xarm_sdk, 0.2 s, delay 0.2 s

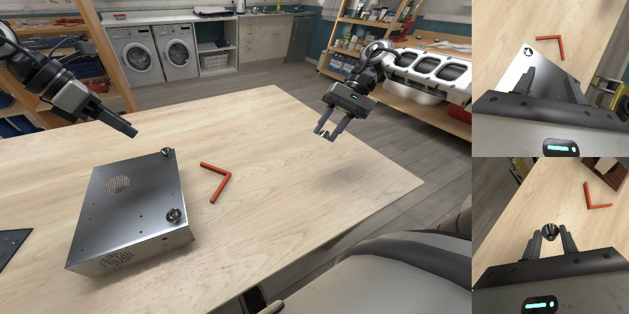R 353 -421 213, -15 56 -81, 73 62 29, 35. L 514 57 272, -4 -53 -85, -94 -26 21, 58. Base. Head -25 45. Camera 114 -34 501, 64 -30 -71, -42 -91 0
right.set_servo_cartesian([353.2, -421.0, 212.9, 160.2, -30.4, 140.8])
right.set_gripper_position(274)
left.set_servo_cartesian([514.4, 56.7, 272.0, 165.8, -29.2, -67.3])
left.set_gripper_position(450)
base.move(0.0, 0.0, 0.0)
head.move(-25.0, 45.0)

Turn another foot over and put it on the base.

right.set_servo_cartesian([378.6, -329.3, 248.9, 146.4, -41.8, 150.1])
right.set_gripper_position(262)
left.set_servo_cartesian([494.8, 75.3, 297.6, 157.0, -31.5, -57.0])
